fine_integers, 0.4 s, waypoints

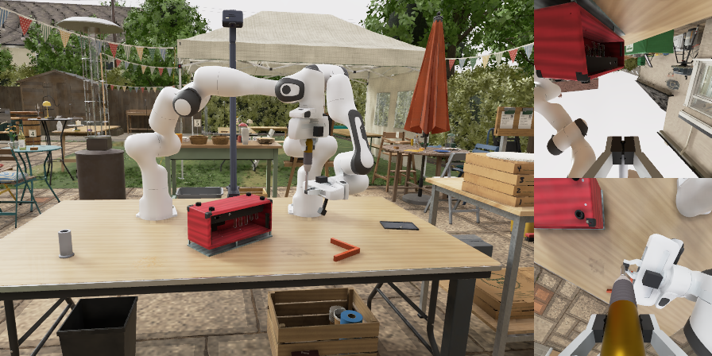R 408 265 1129, -3 -1 -100, -59 81 0, 34. L 402 274 952, 35 -94 -6, 94 35 0, 2. Camera 1767 -81 1281, -97 14 -19, 13 99 2
40807,26470,112873,9710,-29569,88,3357,40156,27359,95233,9756,14039,-9267,230

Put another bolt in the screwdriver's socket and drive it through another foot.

40890,26471,113023,9723,-29555,115,2369,40152,27336,95378,9750,14024,-9266,507
